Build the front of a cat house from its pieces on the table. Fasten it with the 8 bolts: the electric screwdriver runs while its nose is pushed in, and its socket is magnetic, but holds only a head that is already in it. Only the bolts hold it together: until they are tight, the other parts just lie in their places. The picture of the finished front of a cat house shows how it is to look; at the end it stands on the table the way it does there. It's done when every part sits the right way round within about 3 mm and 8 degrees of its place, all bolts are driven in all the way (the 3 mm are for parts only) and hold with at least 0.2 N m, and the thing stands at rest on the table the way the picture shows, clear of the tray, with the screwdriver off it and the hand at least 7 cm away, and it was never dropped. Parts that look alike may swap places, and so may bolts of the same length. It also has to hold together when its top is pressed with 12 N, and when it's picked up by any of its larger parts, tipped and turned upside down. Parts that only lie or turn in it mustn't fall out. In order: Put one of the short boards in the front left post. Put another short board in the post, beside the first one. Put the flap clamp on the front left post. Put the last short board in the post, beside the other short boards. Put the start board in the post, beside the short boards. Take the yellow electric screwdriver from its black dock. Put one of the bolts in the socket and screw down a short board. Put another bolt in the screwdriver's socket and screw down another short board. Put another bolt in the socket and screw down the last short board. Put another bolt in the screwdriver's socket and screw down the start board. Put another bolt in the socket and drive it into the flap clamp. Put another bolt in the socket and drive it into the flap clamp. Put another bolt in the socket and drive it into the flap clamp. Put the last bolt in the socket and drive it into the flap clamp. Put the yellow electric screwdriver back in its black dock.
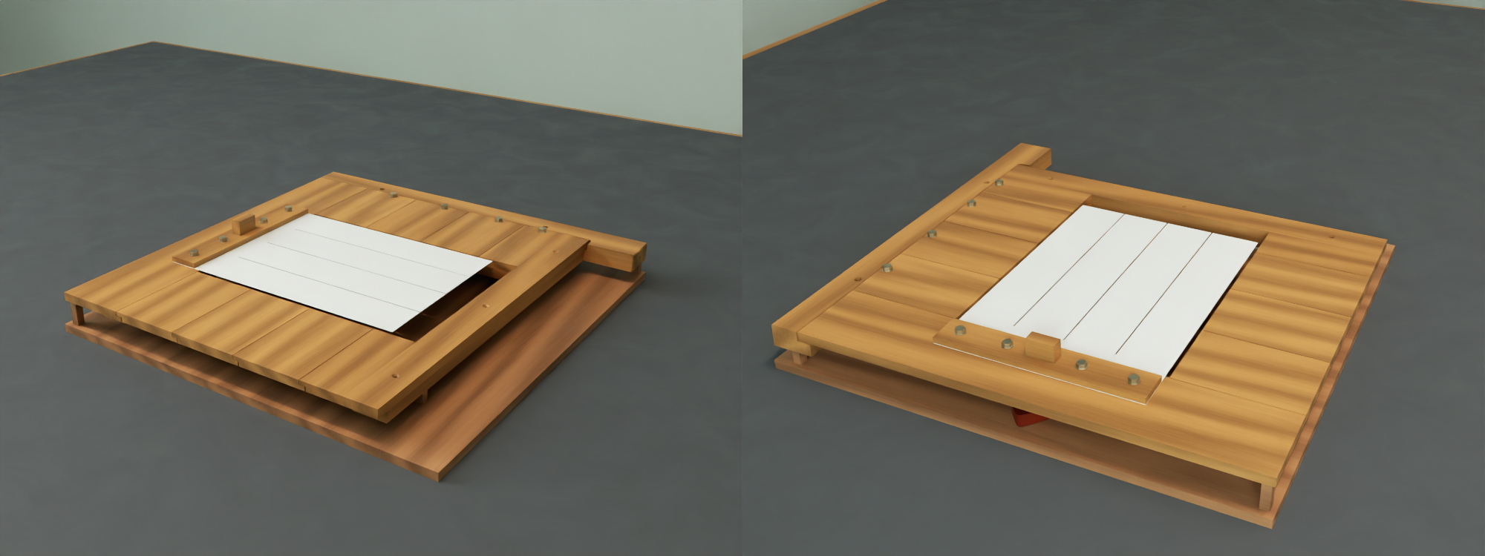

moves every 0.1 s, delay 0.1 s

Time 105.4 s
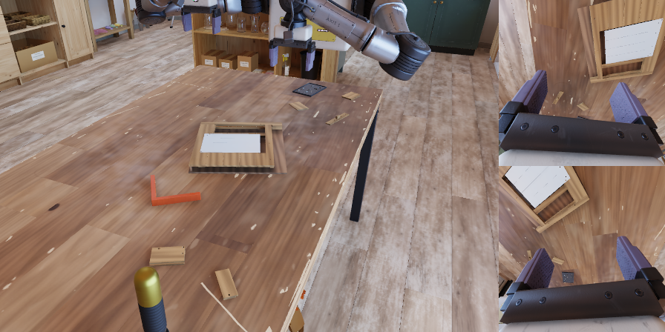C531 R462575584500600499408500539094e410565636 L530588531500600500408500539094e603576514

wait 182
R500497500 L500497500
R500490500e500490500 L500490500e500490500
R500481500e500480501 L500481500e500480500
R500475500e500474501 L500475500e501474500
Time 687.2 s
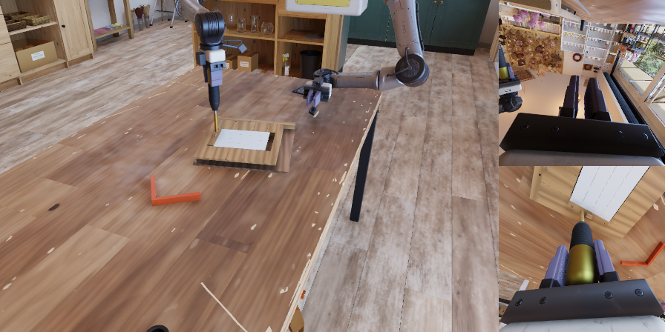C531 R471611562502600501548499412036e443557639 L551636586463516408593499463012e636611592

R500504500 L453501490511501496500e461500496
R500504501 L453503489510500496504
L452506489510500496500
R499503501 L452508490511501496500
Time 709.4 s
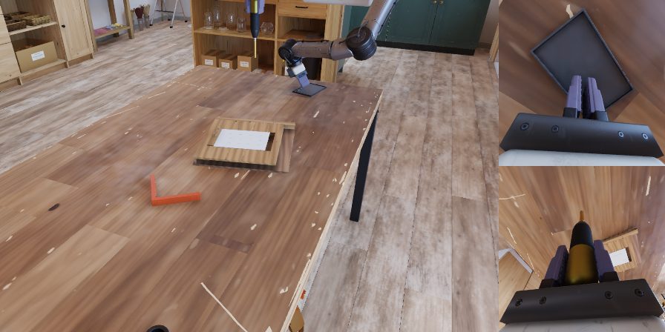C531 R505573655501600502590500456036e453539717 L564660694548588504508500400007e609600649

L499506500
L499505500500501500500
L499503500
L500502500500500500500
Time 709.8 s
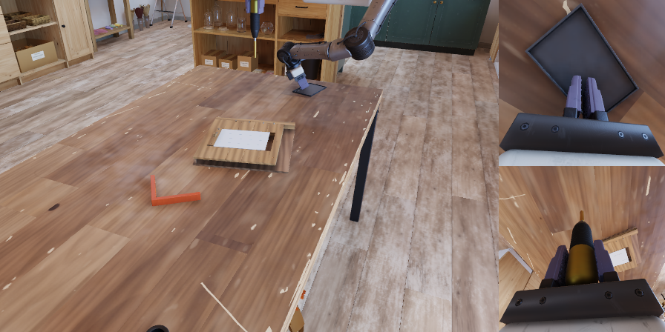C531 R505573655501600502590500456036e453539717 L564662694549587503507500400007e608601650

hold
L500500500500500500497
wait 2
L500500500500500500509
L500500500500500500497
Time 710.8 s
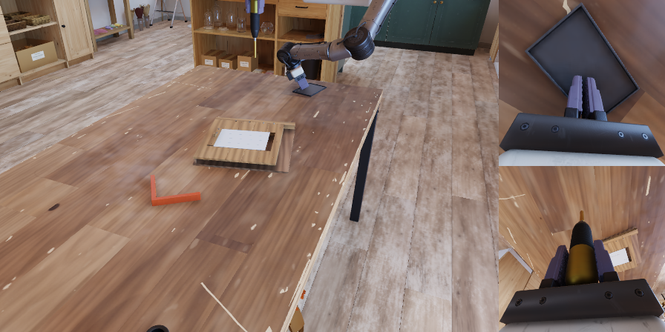C531 R505573655501600502590500456036e453539717 L564662694549587504507500400005e608601651

hold
hold
hold
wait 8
L500497500
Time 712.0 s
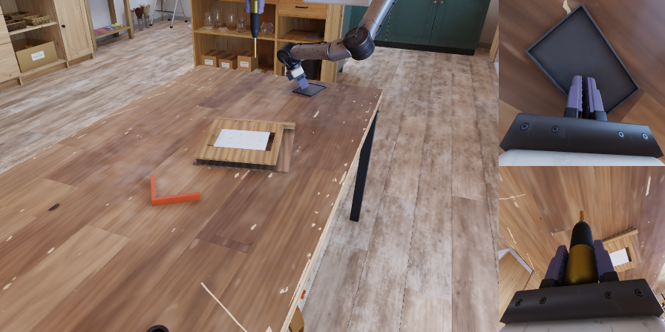C531 R505573655501600502590500456036e453539717 L564662694549587504507500400005e608601651

L502494498
L505493496e501493490
L507495494e501490487
L509499493e502491488
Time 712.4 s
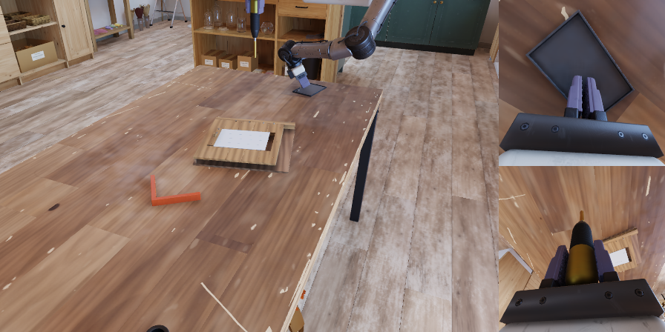C531 R505573655501600502590500456036e453539717 L566660693549587503507500400005e608598647

L509503493
L506506496
L502506498
L500504499
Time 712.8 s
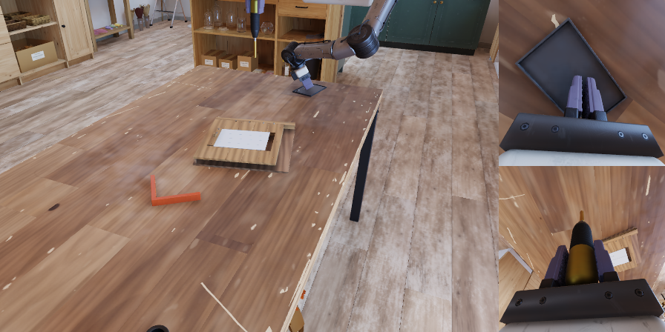C531 R505573655501600502590500456036e453539717 L569662691549587504507500400005e610598645

L500502500
hold
L500500500500500500514
L500500500500500500505
hold
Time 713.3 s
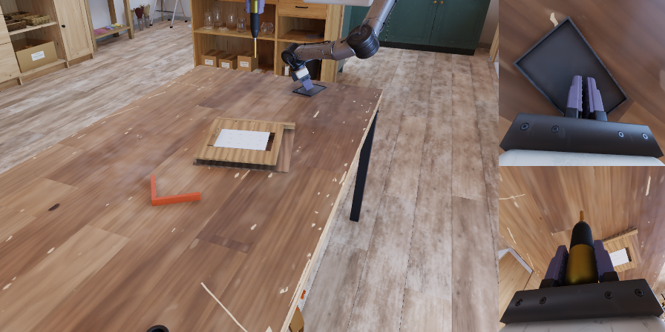C531 R505573655501600502590500456036e453539717 L569662691549587504507500400005e610598645

hold
hold
L500500500500500500497
L500500500500500500497
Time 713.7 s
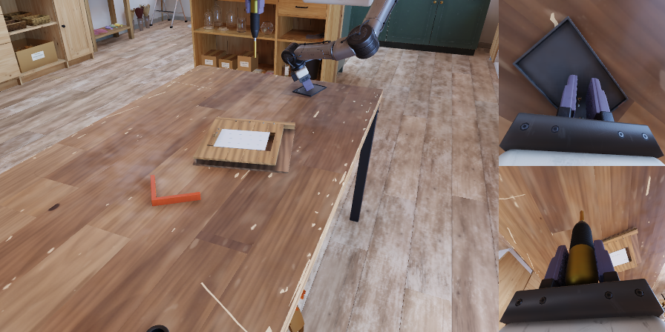C531 R505573655501600502590500456036e453539717 L569662691549587504507500400010e610598645

hold
hold
hold
L500500500500500500497
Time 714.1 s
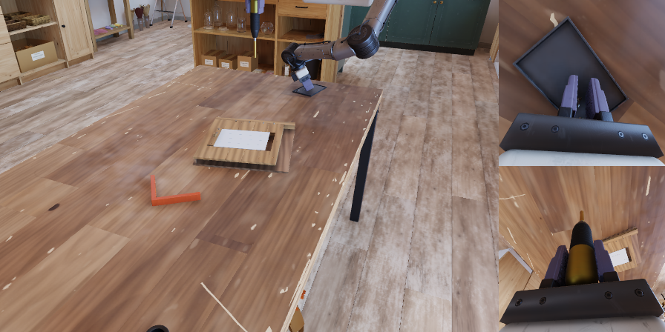C531 R505573655501600502590500456036e453539717 L569662691549587503507500400014e610598645

hold
hold
hold
hold
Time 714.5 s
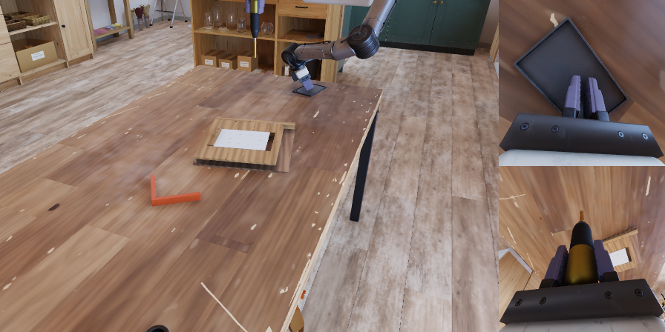C531 R505573655501600502590500456036e453539717 L569662691549587503507500400013e610598645

L499500500500500500497
hold
hold
hold
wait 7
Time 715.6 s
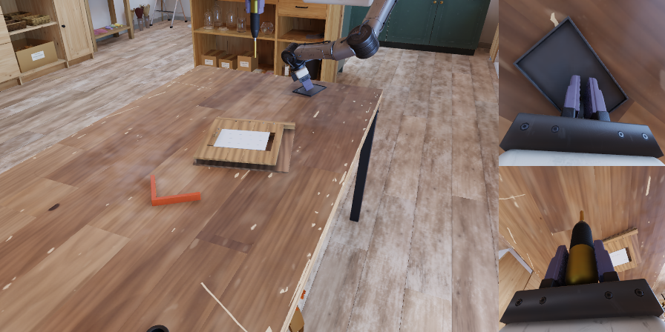C531 R505573655501600502590500456036e453539717 L569662691549587504507500400010e610598645

L500500499
L500499499
L500497500500499500497
L500494501500494500500
L499493501500487501500
L498494501499478502500
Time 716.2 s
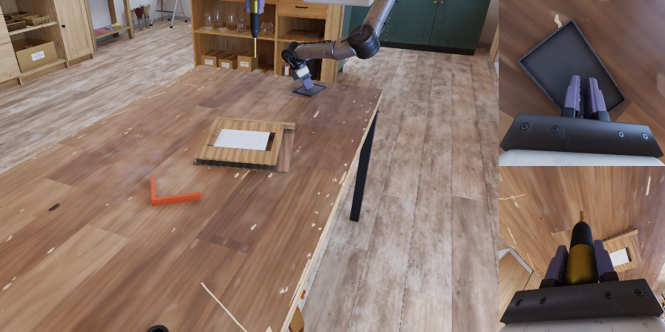C531 R505573655501600502590500456036e453539717 L569660691548588508517500401005e612598644

L498496503499469502503
L497498503499464502500
L496500502499462502500
L495500502499462502500
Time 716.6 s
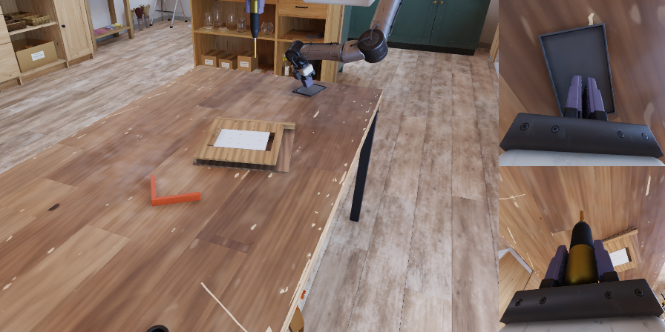C531 R505573655501600502590500456036e453539717 L568659692535589529564500423006e623603643

L495499502498462502500
L495499501497461502500
L495499500497461501500
L495499500498462501500
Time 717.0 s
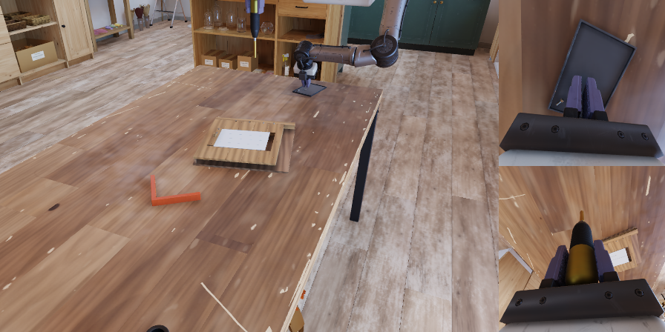C531 R505573655501600502590500456036e453539717 L566658693511591540596500472006e635608645

L494499500498462501500
L494499500497462500500
L494499499497461499500
L495499498497461499500
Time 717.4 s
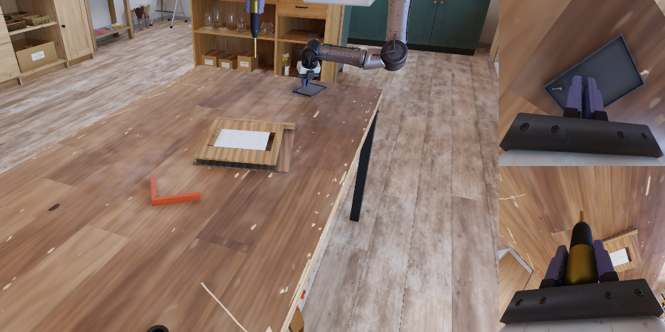C531 R505573655501600502590500456036e453539717 L563658693488593536595500530006e646614651

L495499498497462499500
L495499498498462499500
L496499498498462498500
L496499498498461498500
